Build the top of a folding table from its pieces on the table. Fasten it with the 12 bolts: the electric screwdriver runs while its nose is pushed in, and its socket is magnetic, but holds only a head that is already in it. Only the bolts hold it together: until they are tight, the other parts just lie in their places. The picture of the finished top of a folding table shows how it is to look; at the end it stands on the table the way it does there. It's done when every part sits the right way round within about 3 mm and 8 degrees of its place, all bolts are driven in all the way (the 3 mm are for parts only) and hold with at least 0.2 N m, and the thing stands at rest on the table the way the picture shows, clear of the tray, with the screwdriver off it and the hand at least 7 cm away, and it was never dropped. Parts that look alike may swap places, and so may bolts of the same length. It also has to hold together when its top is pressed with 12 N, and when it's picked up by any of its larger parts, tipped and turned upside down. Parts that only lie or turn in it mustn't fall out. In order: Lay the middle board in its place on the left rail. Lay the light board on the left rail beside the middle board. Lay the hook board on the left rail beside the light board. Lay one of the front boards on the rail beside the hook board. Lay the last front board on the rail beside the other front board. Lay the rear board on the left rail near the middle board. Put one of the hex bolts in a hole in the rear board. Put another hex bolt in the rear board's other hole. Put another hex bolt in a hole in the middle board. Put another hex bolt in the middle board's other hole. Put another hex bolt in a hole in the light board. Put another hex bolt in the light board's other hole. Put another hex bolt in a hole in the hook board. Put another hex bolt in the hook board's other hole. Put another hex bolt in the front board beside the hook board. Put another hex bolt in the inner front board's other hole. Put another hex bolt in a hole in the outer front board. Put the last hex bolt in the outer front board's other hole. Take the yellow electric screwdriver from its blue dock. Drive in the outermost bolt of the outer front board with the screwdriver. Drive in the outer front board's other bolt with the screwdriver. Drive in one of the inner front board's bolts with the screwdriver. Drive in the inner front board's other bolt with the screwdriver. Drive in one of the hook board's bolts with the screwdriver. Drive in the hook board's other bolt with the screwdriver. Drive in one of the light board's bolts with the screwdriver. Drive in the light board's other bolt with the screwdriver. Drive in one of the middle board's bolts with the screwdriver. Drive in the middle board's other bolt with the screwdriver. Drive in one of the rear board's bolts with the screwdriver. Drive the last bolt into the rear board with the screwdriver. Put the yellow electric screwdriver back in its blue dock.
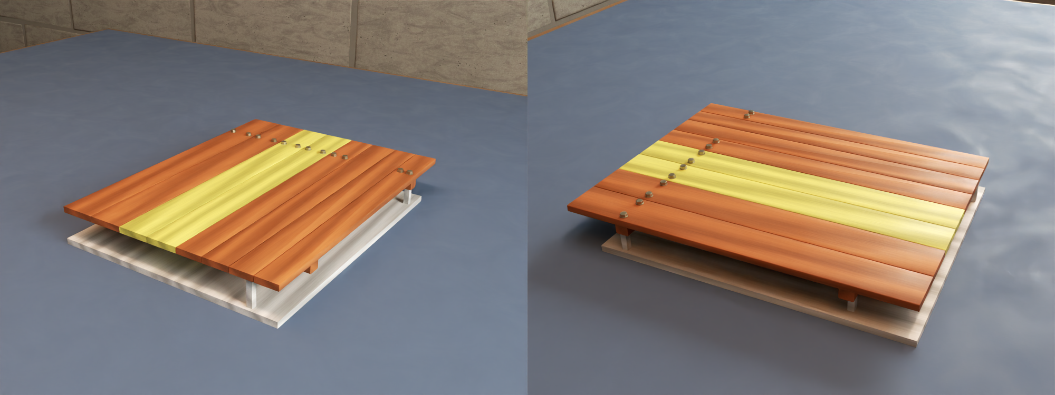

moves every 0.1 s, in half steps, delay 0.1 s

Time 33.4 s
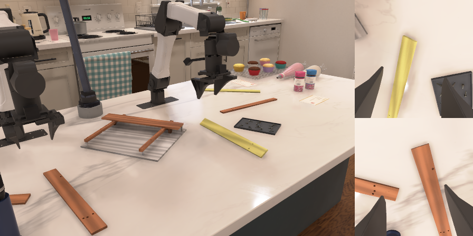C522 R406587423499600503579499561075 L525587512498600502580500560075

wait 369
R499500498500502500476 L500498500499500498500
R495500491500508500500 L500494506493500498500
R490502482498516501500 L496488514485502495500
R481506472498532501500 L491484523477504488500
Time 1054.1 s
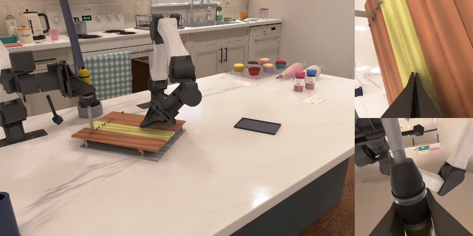C522 R436570477590500543457500590031 L467602481425562477552577537002

hold
R485566507
hold
hold
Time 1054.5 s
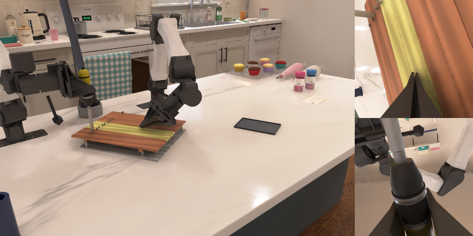C522 R436570477590500543457500590031 L467602481425562477552577537002

hold
R485568510
hold
hold
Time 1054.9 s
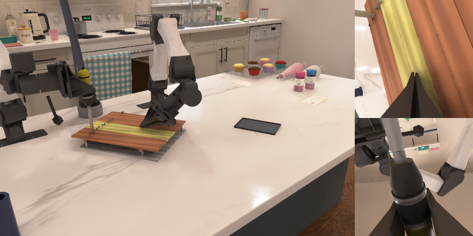C522 R436570477590499543457500590031 L467602481425562477552577537002

hold
hold
R487570509
hold
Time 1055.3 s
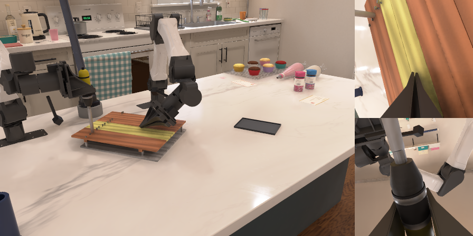C522 R436570477590500543457500590031 L467602481425562477552577537002

hold
hold
hold
hold
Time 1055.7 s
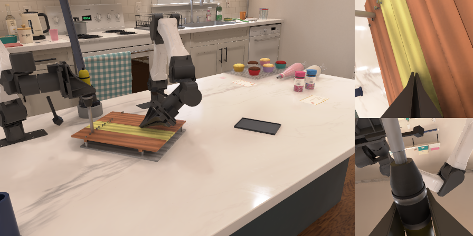C522 R436570477590500543457500590031 L467602481425562477552577537002

hold
hold
hold
hold
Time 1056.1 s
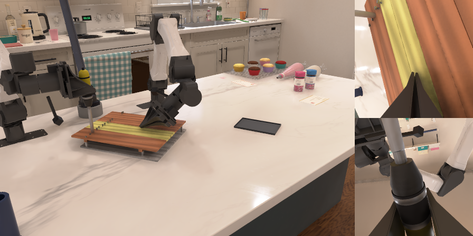C522 R436570477590500543457500590031 L467602481425562477552577537002

hold
hold
hold
hold
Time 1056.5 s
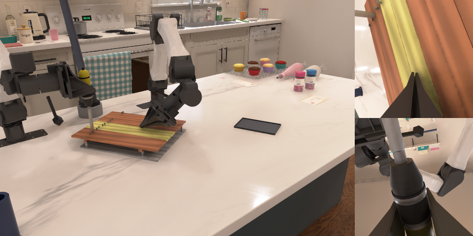C522 R436570477590500543457500590031 L467602481425562477552577537002

hold
hold
R487564509
R487554509517502523500
R490542503513504518500
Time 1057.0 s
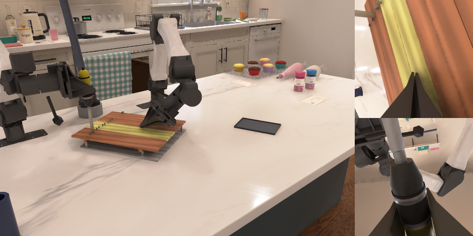C522 R436570477590499543457501590031 L467602481425562476552577537002

R494526502509504511500
R499510498504504505500
R502490496499502498500
R503472495491502492500
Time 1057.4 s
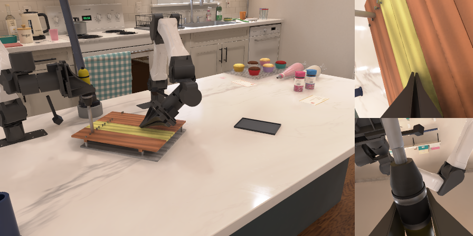C522 R435569477590499543457501590031 L467602481425562476552577537002

R506462492488502486500
R506450489486502483500
R508440491482502479500
R509432489479502476500
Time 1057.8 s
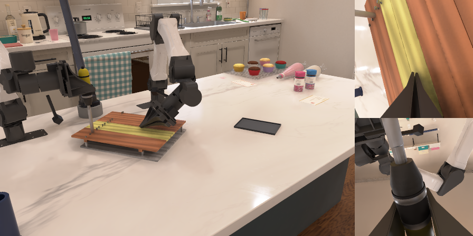C522 R435569477590499543457502590031 L467602481425562476552577537002

R509430489479502476500
R508440493483500480500
R505456496
R505466503491500489500
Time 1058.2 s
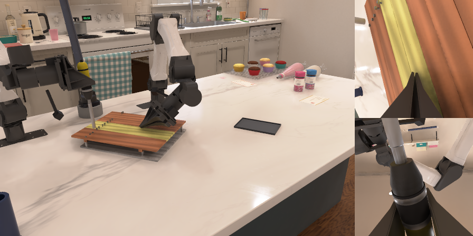C522 R436562477590496543458509590031 L467602481425562476552577537002

R505474506495500494500
R509476513496498495500
R511478519496500495500
R513478521498500494500
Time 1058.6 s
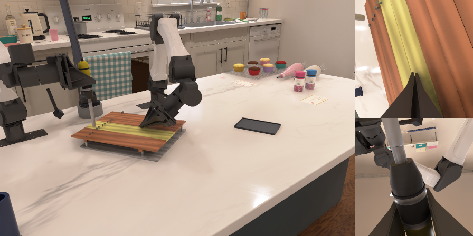C522 R436563478590497544456506590031 L467602481425562476552577537002

R512476516496500493500
R508476509
hold
hold
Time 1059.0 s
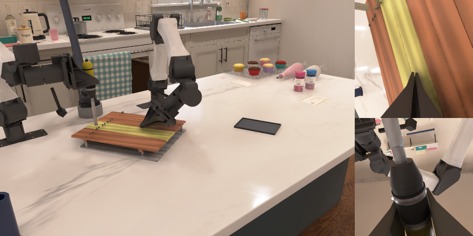C522 R438564483590499544456502590031 L467602481425562476552577537002

hold
hold
hold
hold
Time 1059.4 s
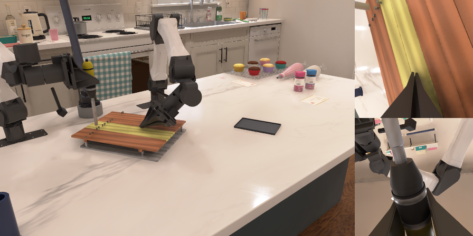C522 R438564483590499544456502590031 L467602481425562476552577537002

hold
hold
hold
hold
hold
